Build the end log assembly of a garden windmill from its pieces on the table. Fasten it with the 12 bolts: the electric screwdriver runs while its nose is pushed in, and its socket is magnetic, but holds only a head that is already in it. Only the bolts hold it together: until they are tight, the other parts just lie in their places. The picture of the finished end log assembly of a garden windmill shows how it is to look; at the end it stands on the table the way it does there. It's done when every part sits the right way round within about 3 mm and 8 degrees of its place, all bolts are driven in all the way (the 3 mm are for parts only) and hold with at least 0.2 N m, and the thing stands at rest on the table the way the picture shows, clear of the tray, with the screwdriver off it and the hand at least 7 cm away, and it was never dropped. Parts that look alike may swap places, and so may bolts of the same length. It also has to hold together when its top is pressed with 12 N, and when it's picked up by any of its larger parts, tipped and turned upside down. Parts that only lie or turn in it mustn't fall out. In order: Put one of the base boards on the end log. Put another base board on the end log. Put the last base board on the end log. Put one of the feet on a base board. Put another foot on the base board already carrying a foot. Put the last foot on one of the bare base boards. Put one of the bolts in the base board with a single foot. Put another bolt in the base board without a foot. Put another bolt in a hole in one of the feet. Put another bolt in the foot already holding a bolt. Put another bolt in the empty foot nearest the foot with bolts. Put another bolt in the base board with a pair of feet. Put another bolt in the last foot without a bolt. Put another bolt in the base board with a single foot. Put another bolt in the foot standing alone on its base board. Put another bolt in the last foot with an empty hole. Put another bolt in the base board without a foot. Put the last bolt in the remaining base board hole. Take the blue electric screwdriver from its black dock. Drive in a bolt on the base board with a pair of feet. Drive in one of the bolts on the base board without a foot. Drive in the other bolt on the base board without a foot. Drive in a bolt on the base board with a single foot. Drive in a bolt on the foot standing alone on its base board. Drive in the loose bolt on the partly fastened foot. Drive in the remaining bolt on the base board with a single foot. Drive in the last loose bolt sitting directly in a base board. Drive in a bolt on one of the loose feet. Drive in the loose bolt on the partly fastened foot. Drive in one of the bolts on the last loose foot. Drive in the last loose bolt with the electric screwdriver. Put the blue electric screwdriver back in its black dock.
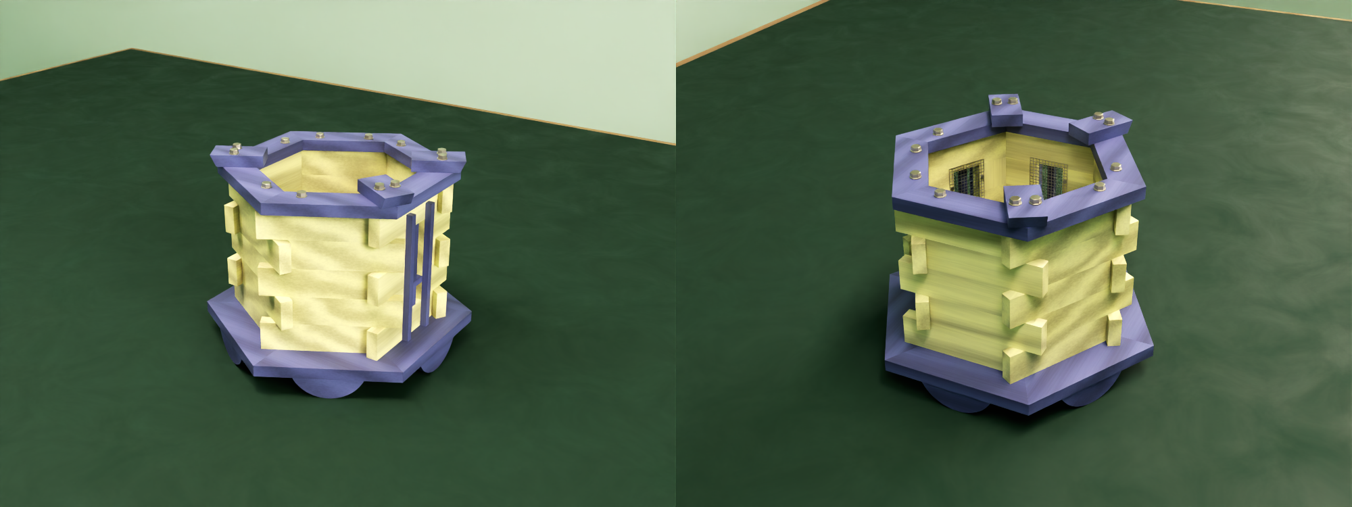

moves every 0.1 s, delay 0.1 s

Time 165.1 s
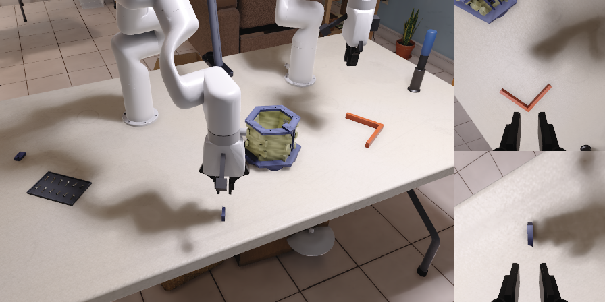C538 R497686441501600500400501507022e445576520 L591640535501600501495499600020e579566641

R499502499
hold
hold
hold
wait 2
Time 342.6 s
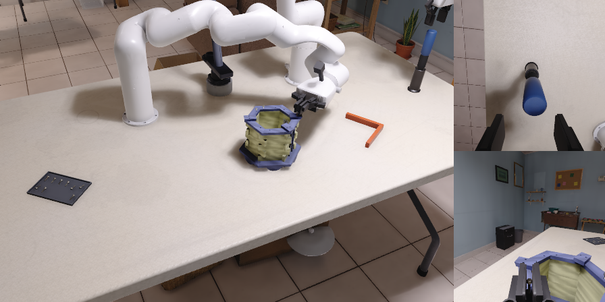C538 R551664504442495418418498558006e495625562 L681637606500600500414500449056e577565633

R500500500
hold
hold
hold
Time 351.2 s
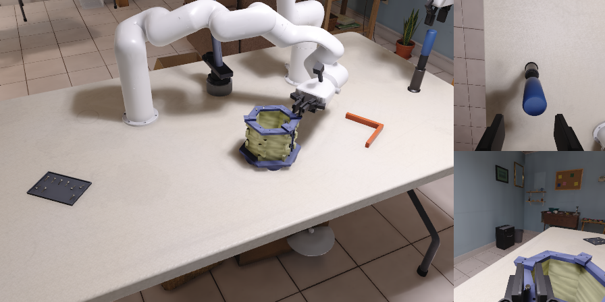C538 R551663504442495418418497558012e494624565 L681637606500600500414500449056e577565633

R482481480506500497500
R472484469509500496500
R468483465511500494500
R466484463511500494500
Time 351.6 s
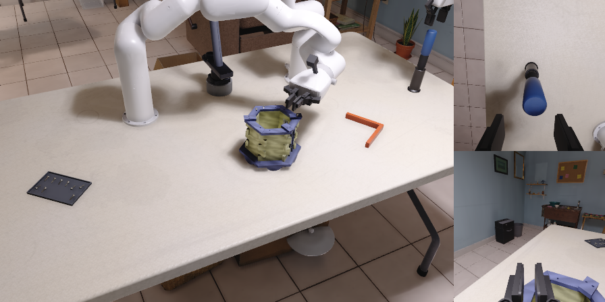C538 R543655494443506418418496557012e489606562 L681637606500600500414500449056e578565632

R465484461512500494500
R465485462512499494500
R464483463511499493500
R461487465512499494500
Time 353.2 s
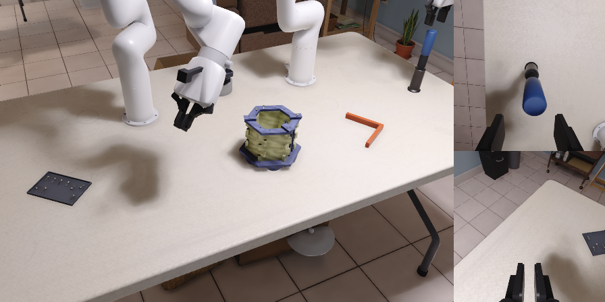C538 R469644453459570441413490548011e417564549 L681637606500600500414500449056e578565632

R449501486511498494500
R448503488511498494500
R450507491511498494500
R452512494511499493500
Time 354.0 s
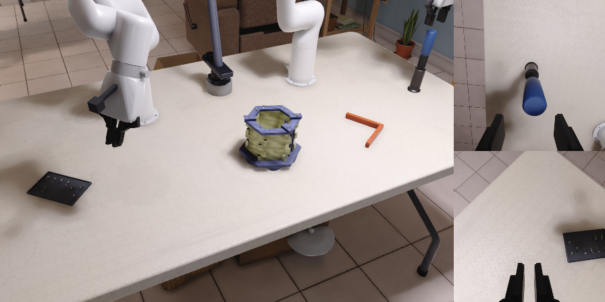C538 R429653447476591465409493541011e392570557 L681637606500600500414500449056e578565632

R461534512510498493500e483509505
R461537514511498493500
R462536512510498493500
R463536512510498493500e488506496
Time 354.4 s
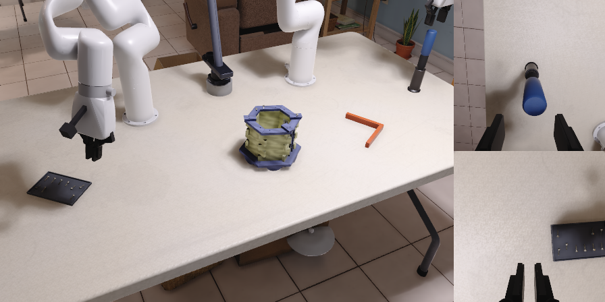C538 R413668452486597479408495538011e386573558 L681637606500600500414500449056e578565632

R462537512510499493500
R463535512510499494500
R466532512509498494500e485510491
R471526510507498495500
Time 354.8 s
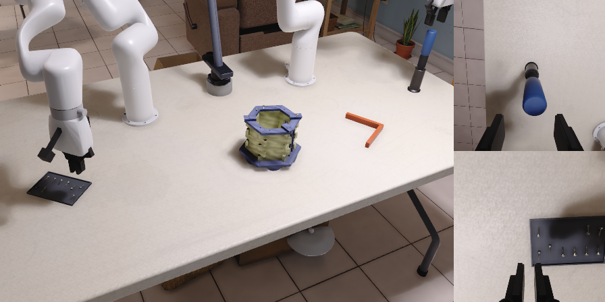C538 R398683457496600493406499535011e382576555 L681637606500600500414500449056e578565632

R479520508505499497500
R490510503502499499500
hold
hold
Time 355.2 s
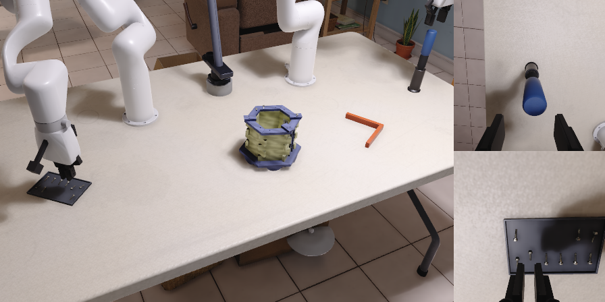C538 R390690460501600499406501534011e377579553 L681637606500600500414500449056e578565632

hold
hold
hold
R500500500
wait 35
R500500500499500500500
R500500502495500502500
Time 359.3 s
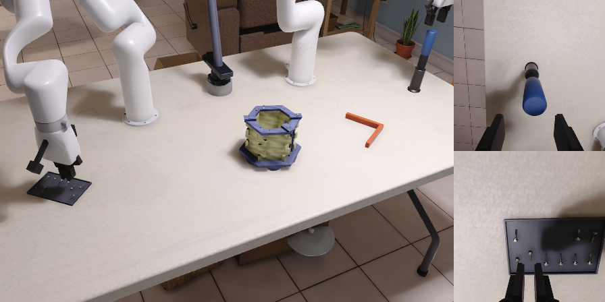C538 R390690460500600499406501534011e377579553 L681637606500600500414500449056e577565633

R500500504491500504500
R501501506487499506500
R502501508485499506500
R503502508487499505500
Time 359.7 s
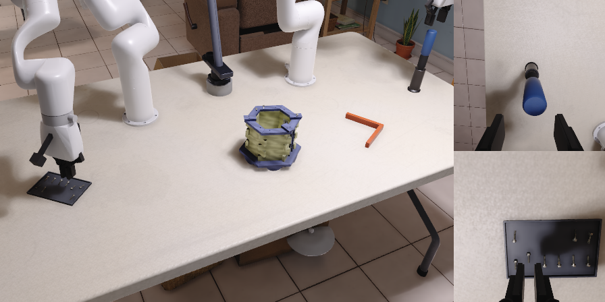C538 R390690462494599485406500533011e380577558 L681637606500600500414500449056e577565633

R502501506491499503500
R501500503495499501500
hold
hold
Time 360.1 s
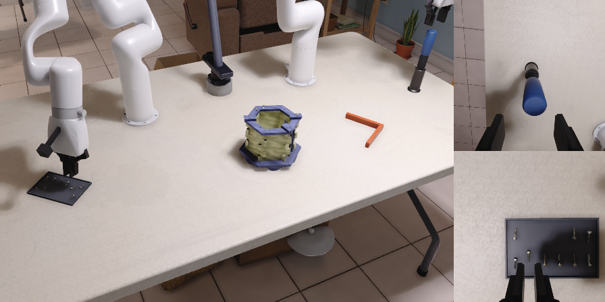C538 R391690464491596473405500532011e386574563 L681637606500600500414500449056e577565633

hold
hold
hold
R500500500
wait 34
R500495500501501500500
R500483500504501499500e491508515
R498474499507501498500
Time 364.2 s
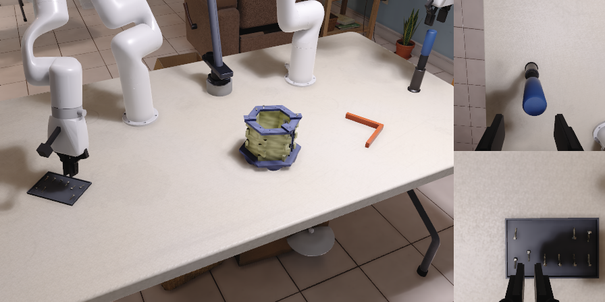C538 R391690464491596474405500532011e386574564 L681637606500600500414500449056e577565633

R497470497510502496500
R499482495512502495500
R499506493512501495500
R499525493512501496500e495498458
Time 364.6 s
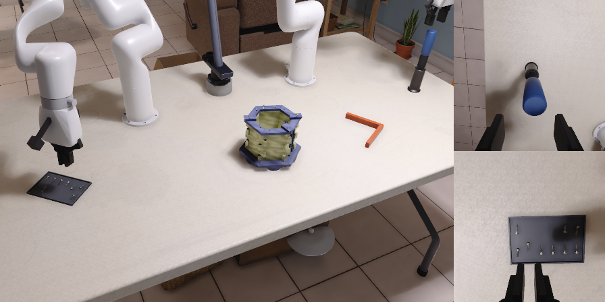C538 R390680462495599486406500534011e381577567 L681637606500600500414500449056e577565633

R498528494509501497500
R498520496506501498500
R499511499
hold
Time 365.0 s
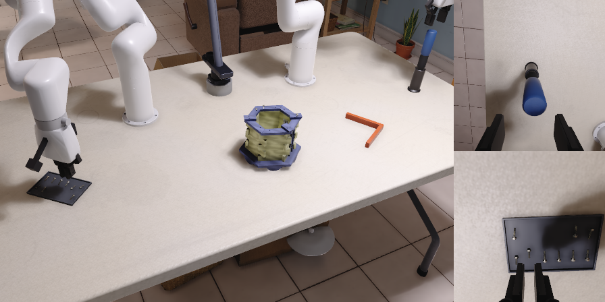C538 R390690460500600500407500536011e379577552 L681637606500600500414500449056e578565632

hold
hold
hold
R500500500
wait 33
R500497500497500501500
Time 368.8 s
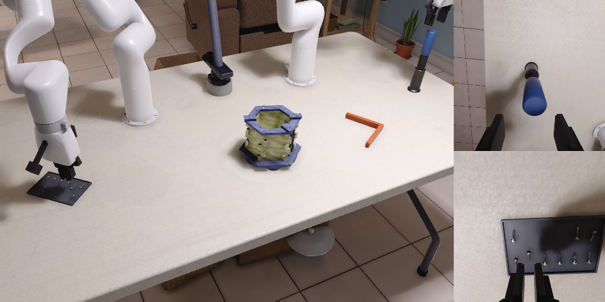C538 R390691460500600500407500536011e379578552 L681637606500600500414500449056e577565633

R501494502494499502500
R502493505491499503500
R503495507489499504500
R503500507488499505500
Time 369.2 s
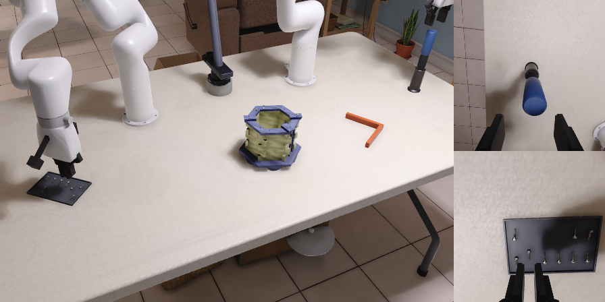C538 R390689461497600493406500535011e381576556 L681637606500600500414500449056e577565633

R502505506489498504500
R501507504491498503500
R500506503493499503500
R501504502
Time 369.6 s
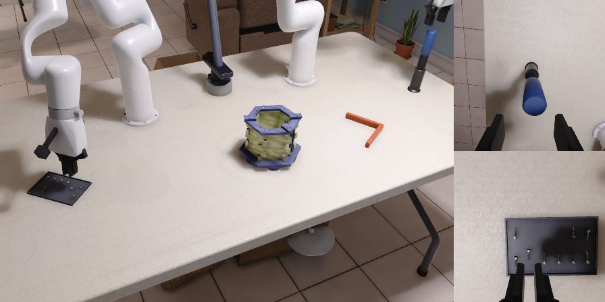C538 R391690463492597477406500533011e387573562 L681637606500600500414500449056e577565633

R500502501498500500500
hold
R500500500
hold
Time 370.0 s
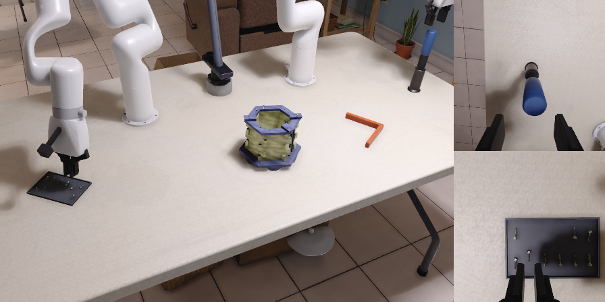C538 R391691464491596474405500532011e389572561 L681637606500600500414500449056e577565633

hold
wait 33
R500496500501500500500
R500484499504500499500
R498474497506501498500
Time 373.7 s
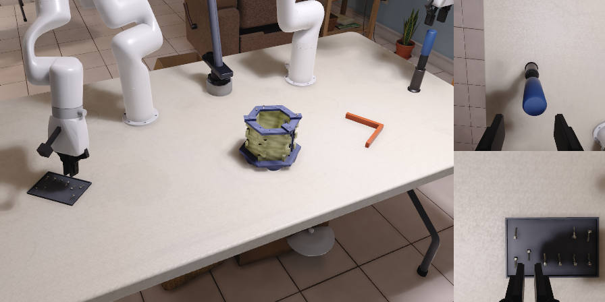C538 R391690464491596475405500532011e388572562 L681637606500600500414500449056e577565633

R498470496509501497500
R499479495512501496500
R500503493513501495500e491500472
R499524493512501495500
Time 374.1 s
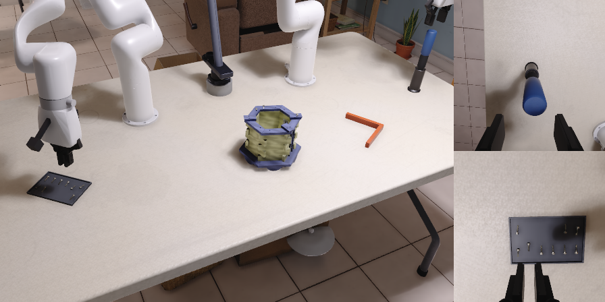C538 R391680462496599488406500534011e384576566 L681637606500600500414500449056e577565633

R497529495510501497500
R498522495506500498500
R499512498
R499503499
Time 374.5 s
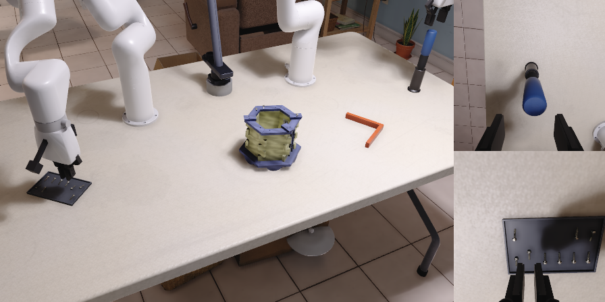C538 R390690460500600500406500534011e382576551 L681637606500600500414500449056e578565632

R500499500500500500500
hold
R500500500
hold
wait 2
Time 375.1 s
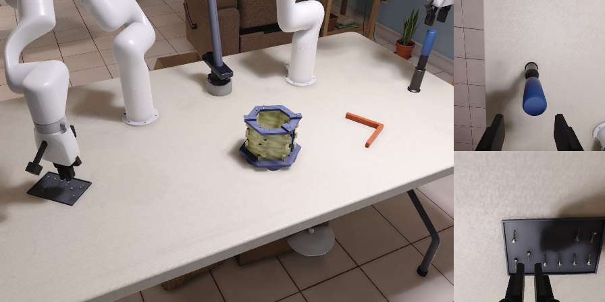C538 R390691460500600500406500534011e381576550 L681637606500600500414500449056e577565633

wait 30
R500499500499500501500
R501497501496500502500
R502495502493499502500
R503494505490499503500
R503496507488499504500
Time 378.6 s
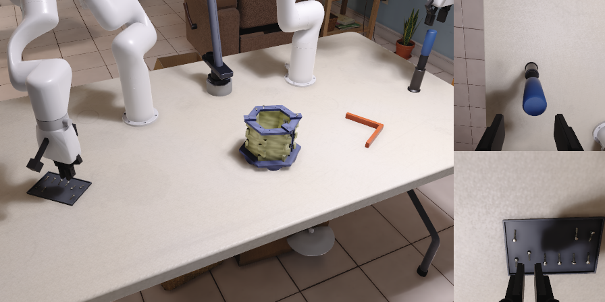C538 R390689460498600495406500534011e383575553 L681637606500600500414500449056e577565633

R504502508488498505500
R502506507489499504500
R502507504491499503500
R501505502494499502500
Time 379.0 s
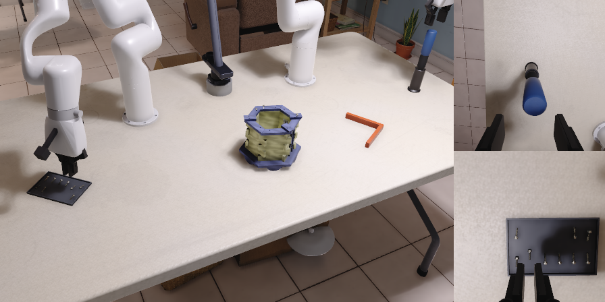C538 R391689463492597479405500532011e389572560 L681637606500600500414500449056e577565633

hold
R499501501
hold
hold
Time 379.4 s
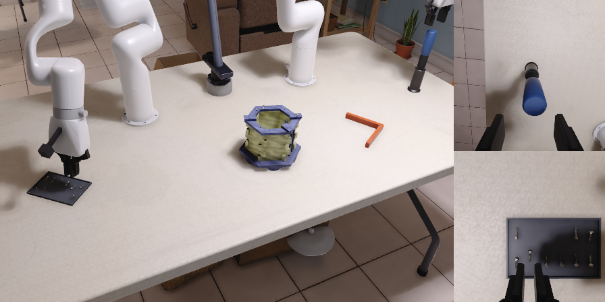C538 R391691464491596474405499532011e392570560 L681637606500600500414500449056e577565633

hold
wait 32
R499498499502501499500
R499496498505501498500
R498493496508501497500
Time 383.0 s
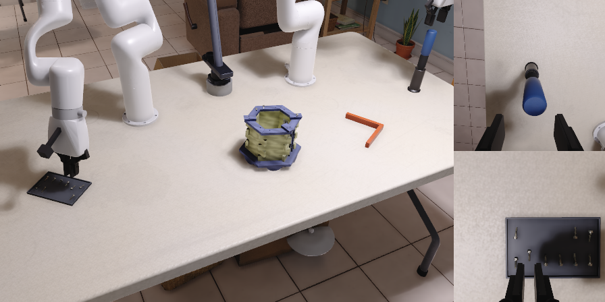C538 R391690463491597476405500532011e391571560 L681637606500600500414500449056e577565633

R499493495511501496500
R498496493512502495500
R499502494512501495500
R498506496510501497500
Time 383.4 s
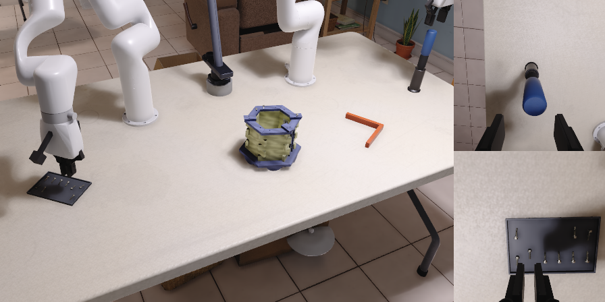C538 R391689461497600491406501534011e386573557 L681637606500600500414500449056e578565632

R498505496508501498500
R499503497
hold
R501500500500500500500
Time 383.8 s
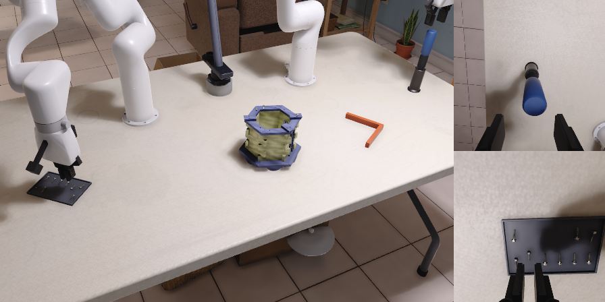C538 R390690460500600500406500535011e383575550 L681637606500600500414500449056e578565632

hold
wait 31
R500501499
R499506497500499500500
R498513494
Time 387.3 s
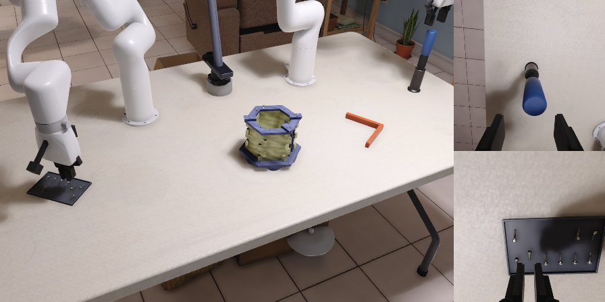C538 R390691460500600500406500535011e383575550 L681637606500600500414500449056e577565633

R497517494500499500500
R497517494
R497514496499499501500
R500512498
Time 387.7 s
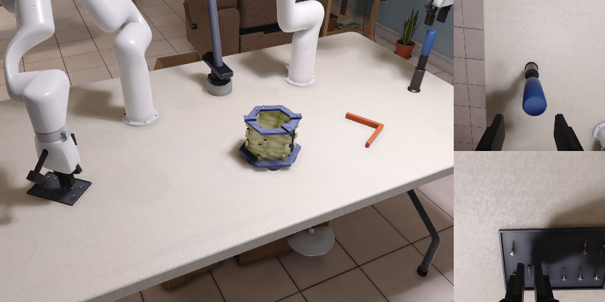C538 R389697458500600500406500534011e381577545 L681637606500600500414500449056e578565632

R500507499
R500503501500500500500
hold
R500500500
